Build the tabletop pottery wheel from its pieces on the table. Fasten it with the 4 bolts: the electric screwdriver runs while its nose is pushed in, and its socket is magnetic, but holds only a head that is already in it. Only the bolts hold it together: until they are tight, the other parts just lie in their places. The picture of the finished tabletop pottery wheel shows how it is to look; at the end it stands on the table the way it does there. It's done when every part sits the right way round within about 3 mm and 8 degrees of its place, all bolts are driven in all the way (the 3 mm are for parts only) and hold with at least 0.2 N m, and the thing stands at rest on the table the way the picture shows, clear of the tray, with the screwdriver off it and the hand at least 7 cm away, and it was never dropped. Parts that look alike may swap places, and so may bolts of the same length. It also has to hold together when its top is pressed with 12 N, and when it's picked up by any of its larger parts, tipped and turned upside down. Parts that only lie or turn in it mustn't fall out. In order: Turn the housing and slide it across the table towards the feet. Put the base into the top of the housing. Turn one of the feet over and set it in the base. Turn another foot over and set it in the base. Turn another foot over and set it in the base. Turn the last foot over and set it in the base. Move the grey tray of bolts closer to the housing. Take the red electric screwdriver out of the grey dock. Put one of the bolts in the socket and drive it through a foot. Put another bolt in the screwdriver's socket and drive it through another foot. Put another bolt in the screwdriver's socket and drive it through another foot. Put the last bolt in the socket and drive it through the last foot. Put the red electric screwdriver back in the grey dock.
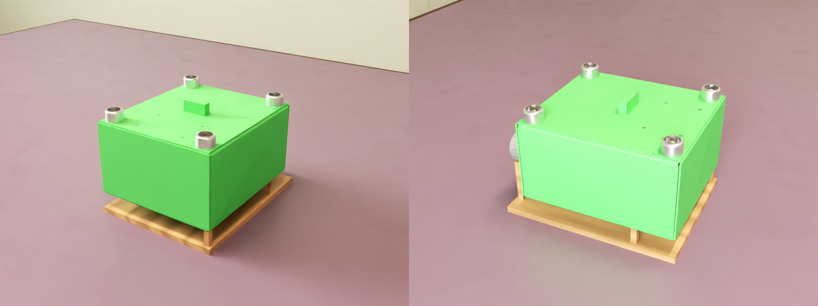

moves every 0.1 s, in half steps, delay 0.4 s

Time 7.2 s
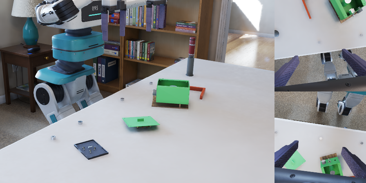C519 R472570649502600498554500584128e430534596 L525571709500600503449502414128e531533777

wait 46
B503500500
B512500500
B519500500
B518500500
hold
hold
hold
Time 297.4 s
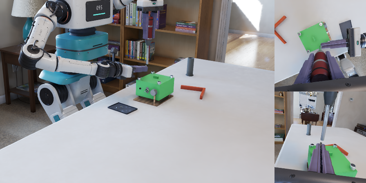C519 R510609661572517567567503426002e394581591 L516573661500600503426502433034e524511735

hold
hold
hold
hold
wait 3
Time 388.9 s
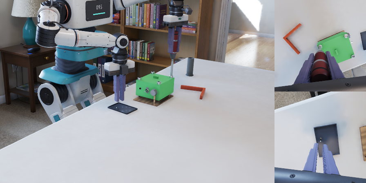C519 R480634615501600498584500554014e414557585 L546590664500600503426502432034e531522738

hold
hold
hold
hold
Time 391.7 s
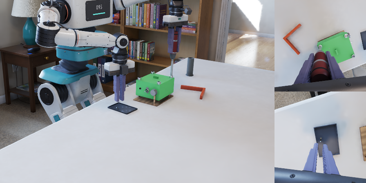C519 R480634615501600498584500554014e414557585 L546591664500600503426502433034e531523739

hold
hold
hold
hold
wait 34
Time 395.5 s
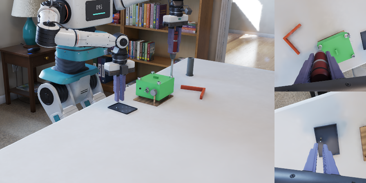C519 R480634615501600498584500554014e414557585 L546591664500600503426502433034e531523739

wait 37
L500506500
R499506501499498501500e506494500 L500504500
R497512503496496504500 L500498500
R497520506491492505500 L500492500
R496528507491490505500 L500484500
R493530507491492505500 L501472499
R494528506493494504500 L500466500
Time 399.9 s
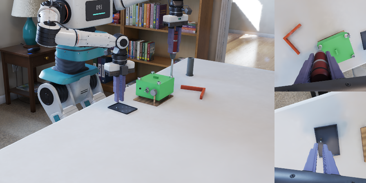C519 R480635615500600497584501555014e414557585 L546590664501600503426502433034e531523739

R497524503 L500472500
R499518501 L500476500
R500512500500500500500 L499480501
R500508500 L499486501
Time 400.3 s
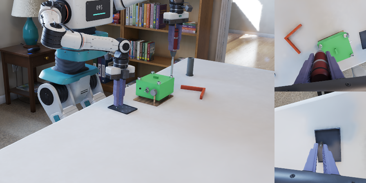C519 R479641617496599490580509560014e420559586 L546586664501600503426502433034e530521738

R501504499
R501502499
hold
R501504499500500500486
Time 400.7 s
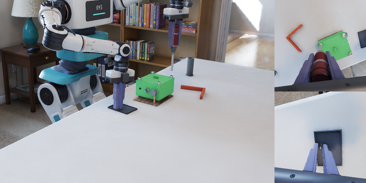C519 R479644617496599490580510560014e420561587 L546582664501600503426502433034e529519738

hold
hold
R506504503
hold
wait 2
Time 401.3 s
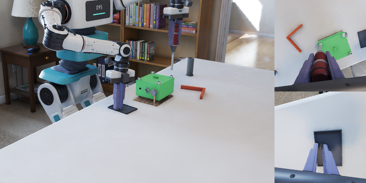C519 R479644616495599489580510560006e420561587 L546582664501600503426502433034e529519738

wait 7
R500502500
R500500500
R501500501
R504498504
R507496507501500499500
R508496509504500496500
R507498507509500495500
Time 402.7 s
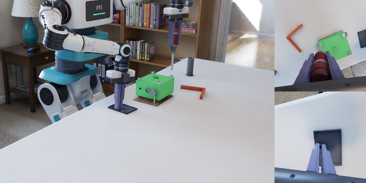C519 R479644617495599490579510560006e421561587 L547582664501600503426502433034e529519738

R504502504510500493500
R503502503509500495500
R501500501507500496515
R500500500504500499504
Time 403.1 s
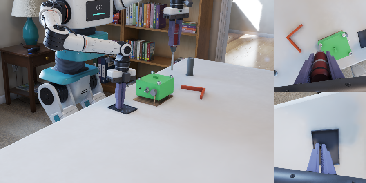C519 R481643618497600491580508560006e421561587 L547582664501600503426502433034e529519738

hold
hold
hold
hold
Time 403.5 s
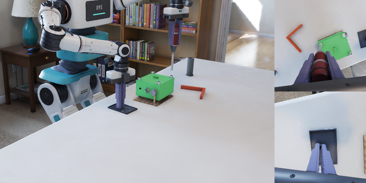C519 R481644619501600498580500560006e417561586 L547582664501600503426502433034e529519738

hold
R503500497
R504500496
R504502496
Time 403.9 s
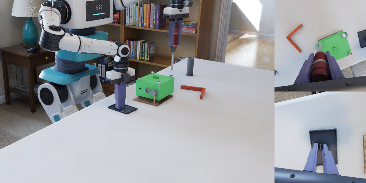C519 R481644619501600498580501560010e417561586 L547582664501600503426502433034e529519738

R502504496
R500504497
R501504499
R501504499
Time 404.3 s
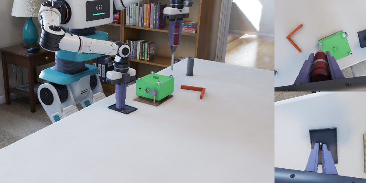C519 R482644618501600498580501560010e417561586 L547582664501600503426502433034e529519738

R500504500
R499502499500500500490
hold
hold
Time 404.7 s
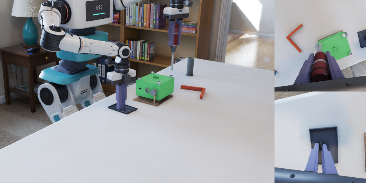C519 R482645617501600498580501560010e418561586 L547582664501600503426502433034e529519738

hold
hold
R500502500
hold
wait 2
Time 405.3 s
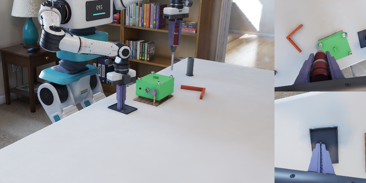C519 R482645617501600498580501560002e418562586 L546582664501600503426502433034e529519738

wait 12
R500498500 L494496500
R500492500 L484494498
R500480503 L470488495
R501466504501502499500 L451480495
R504456507506508494500 L431474494e486474500
R508448514512518489500 L418472492
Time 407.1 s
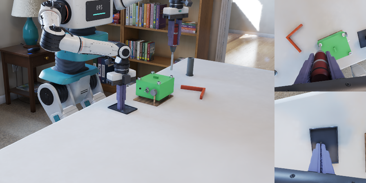C519 R482644617501600498580501560002e418561586 L545582664501600503426502433034e529519738

R512446522520526484500 L417474491
R519452529530536480500 L425476491
R523458536537544475500e438494493 L439480491
R526458542543548476500 L458486493
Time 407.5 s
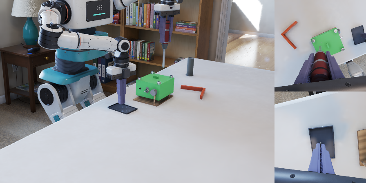C519 R483635619505600502584494554002e414559585 L531577663501600503426503433034e527514738

R526458542547548477500 L476490495
R524456540553546480500
R524454540556544483500
R524454543558540486500
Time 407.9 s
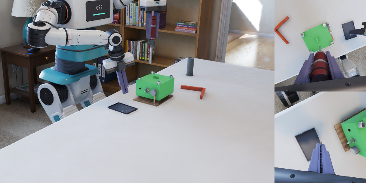C519 R487626626524595521592472526002e405557584 L518573661501600503426503433034e524511736

R524456543560536487500
R526462544562532490500
R526470547564530492500
R526478547567526495500
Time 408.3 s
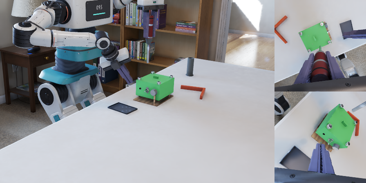C519 R493616636547577543588458478002e392558584 L516572661501600503426502433034e524510735

R527484546565520496500
R527492543557516496500
R527498540545512498500
R526502536533508499500 L499498501
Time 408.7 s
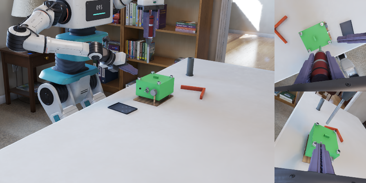C519 R498609646564548560576473440002e385562586 L516573661501600503426502433034e524510735

R526504533520504498500
R523506527
R519506520501500501500
R514506514
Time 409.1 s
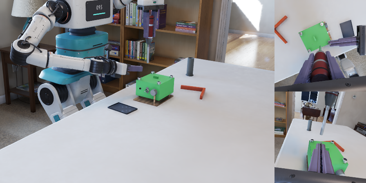C519 R505607656572519566568501426002e387580591 L516573661501600503426503433034e524510735

R508504509
hold
hold
hold
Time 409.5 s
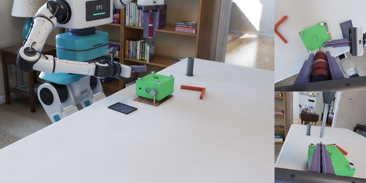C519 R510608660573516567567503426002e391584593 L516573661501600503426503433034e524510735

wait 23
L499498499
L497498497
L494500497
L493500496
L493502493
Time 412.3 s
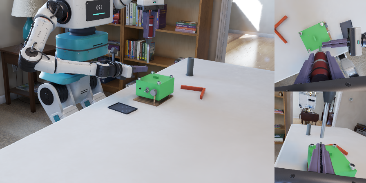C519 R510609661573517567567503426002e393584593 L516573661501600503426502433034e524510735

L493502493
R500498500 L494500494
Re502498496 L496498496
L499500499
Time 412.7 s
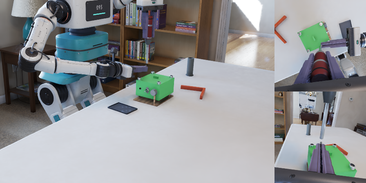C519 R510609661573517567567503426002e393584593 L515573660501600503426503433034e523510734

L500502500
L501502501
L501502501
L500502500
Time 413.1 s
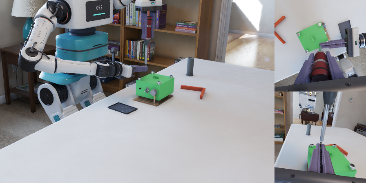C519 R510609661573517567567503426002e393584592 L514574659501600503426503433034e523511733

L499502501
hold
L500500503
hold
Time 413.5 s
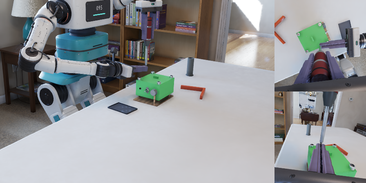C519 R510609661573517567567503426002e393584592 L514575659501600503426502433034e523511733

L500502500
L500502500
L500504500
hold
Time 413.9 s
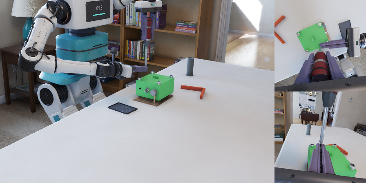C519 R510609661573517567567503426002e393584592 L514575659501600503426502433034e523511734

L500504500
L500506500e500496500
hold
hold
L500506500
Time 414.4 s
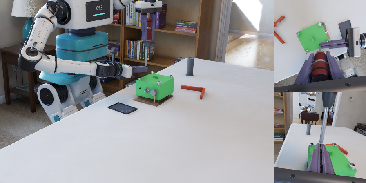C519 R510609661573517567567503426002e393584592 L514575659501600503426502433034e523511733

L500508500
hold
L497506500
L497506500
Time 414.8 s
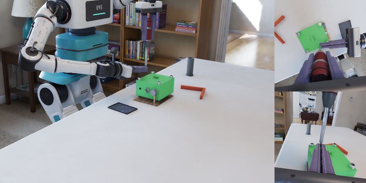C519 R510609661573518567567503426002e393583592 L514576659501600503426502433034e523511733

hold
L500506500
hold
hold
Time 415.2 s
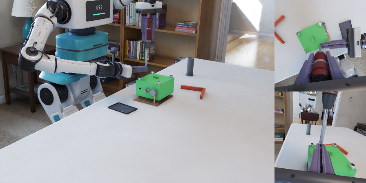C519 R510609661573517567567503426002e393583592 L514576659501600503426503433034e523511733

hold
hold
hold
L497498500
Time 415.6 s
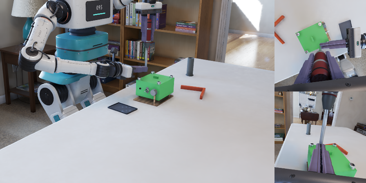C519 R510609661573518567567503426002e393583592 L514577659501600503426503433034e523511733

L497496500
L499496499
R500498500501500499500
hold
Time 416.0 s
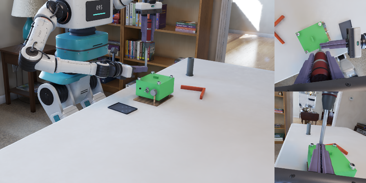C519 R510609661573518567567503426001e393583592 L514577659501600503426503433034e523511733

R499500501501500499500
hold
R500500500
hold
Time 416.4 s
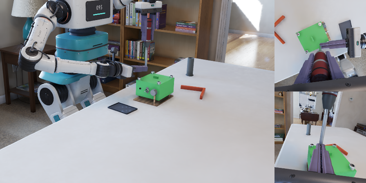C519 R510609661573517567567503426001e393584592 L514576659501600503426503433034e523511733

hold
hold
hold
L500498500
L500496500
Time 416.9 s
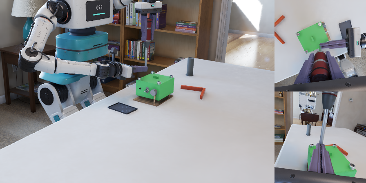C519 R510609661573516567567503426001e393584592 L514576659501600503426503433034e523511733

L499492501
L500488503
L501486504
L506484506
L508486506
L510492507
L508496506
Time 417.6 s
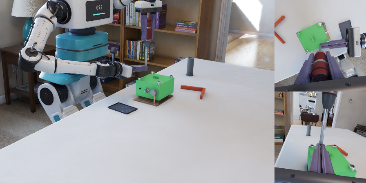C519 R510608661573516567567503426001e393584593 L514575659501600503426502433034e523510733

L507496504
hold
L501498501
hold
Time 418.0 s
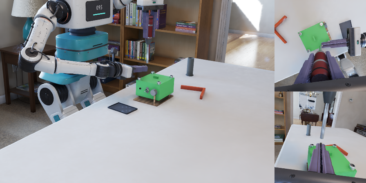C519 R510609661573516567567503426002e393584593 L516573661501600503426502433034e524510735

hold
hold
hold
hold
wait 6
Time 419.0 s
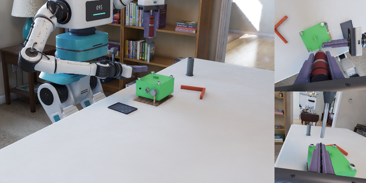C519 R510609661573516567567503426002e393584593 L517573661501600503426502433034e524510736

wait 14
L497498500
L496498498
L494500494
L493500493
L492502491
L492502491
L494500494
L496500498
